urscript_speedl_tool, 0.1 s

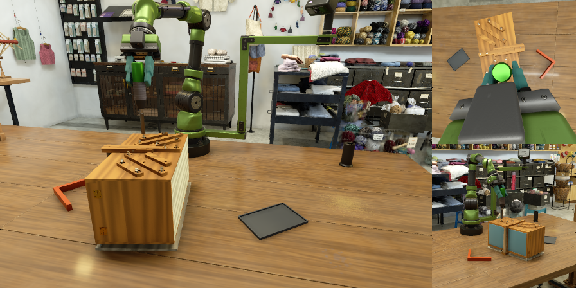R -200 66 693, 0 82 -57, -100 1 1, 35. Camera 400, 0 33 95, 100 -1 0

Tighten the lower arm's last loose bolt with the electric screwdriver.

speedl(in_tool([-0.007, -0.001, 0.014, 0.00, 0.00, 0.00]), a=5)
rq_move(186)
